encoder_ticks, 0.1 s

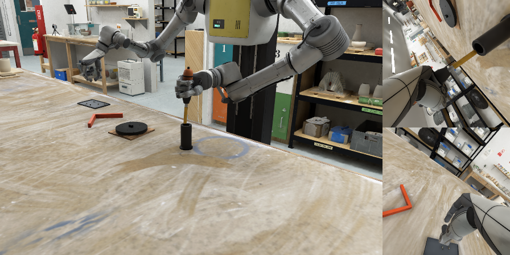R joints 0 46 -2 119 30 -77 32, 536 -476 143, 0 0 -100, 98 -18 0, 0, tips 18 39 122, 19 63 123, 7 47 80, -11 43 71. L joints 50 57 -96 113 -47 -67 32, 625 195 209, 91 40 -8, -40 92 6, 0, tips 23 -64 115, 22 -41 74, 6 -40 73, -10 -36 68. Torso joints 780. Base. Camera 1307 857 457, -69 -63 -35, -67 74 1
2050,2577,2023,3403,2384,1175,2416,0,18,39,122,19,63,123,7,47,80,-11,43,71,2613,2698,957,3337,1511,1287,2416,0,23,-64,115,22,-41,74,6,-40,73,-10,-36,68,780,0,0,2048

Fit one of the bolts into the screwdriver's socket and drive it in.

2049,2577,2023,3403,2384,1175,2416,0,18,39,122,19,63,123,7,47,80,-11,43,72,2620,2705,964,3355,1527,1286,2403,0,24,-71,111,23,-48,60,6,-48,62,-10,-45,56,780,0,0,2048
